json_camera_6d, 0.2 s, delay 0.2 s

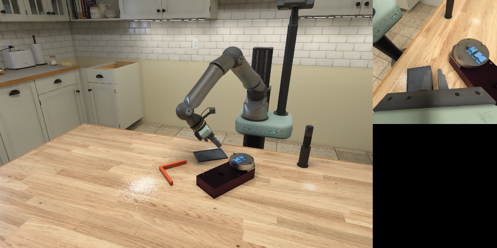R 143 90 1119, 67 64 37, 16 37 -92, 13. Base. Camera 608, -2 -92 -38
{"arm": {"position": [0.143, 0.090, 1.119], "rotation": [0.726, -0.673, -0.142, 0.160, 0.365, -0.917], "gripper": 0.013}, "base": [0.000, 0.000, 0.000]}

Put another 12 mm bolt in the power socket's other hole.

{"arm": {"position": [0.129, 0.094, 1.138], "rotation": [0.743, -0.622, 0.246, 0.523, 0.310, -0.794], "gripper": 0.013}, "base": [0.000, 0.000, 0.000]}
